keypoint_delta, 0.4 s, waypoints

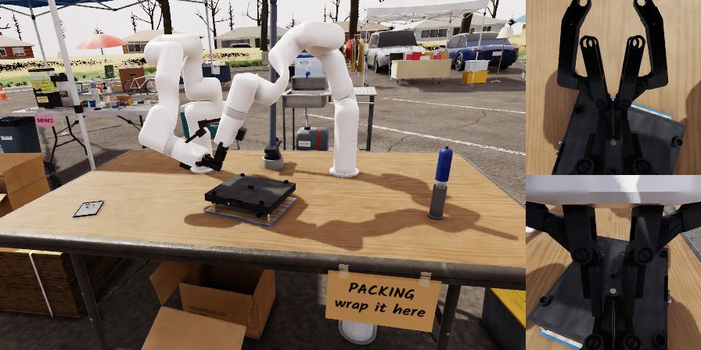R -186 370 1074, 90 40 -16, -18 0 -98, 2. L -162 333 1070, -39 92 8, 19 0 98, 14. Camera 524, -2 36 93, 100 5 0

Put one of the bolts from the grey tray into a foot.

R500500500499500496500500504 L500500500497500486503500514
